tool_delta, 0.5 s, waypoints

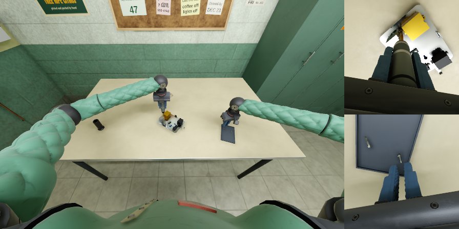R 395 685 521, -1 100 2, -99 -1 -15, 11. L -70 585 609, 0 100 3, 100 0 1, 29. Base. Head -1 47. Camera 733, 0 74 67, 100 0 0

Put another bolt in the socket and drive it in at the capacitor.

R500500500500501500500 L499500505500499500471 B500500500
